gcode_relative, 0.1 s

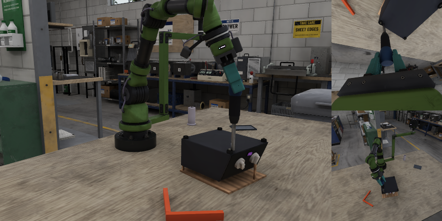R 489 -114 291, 34 24 -91, -54 84 2, 34. Camera 821 -805 378, -62 76 -20, 77 64 0

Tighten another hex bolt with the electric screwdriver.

G91 G1 X0.0 Y0.0 Z0.0 A0.0 B0.0 C0.0 S0.9
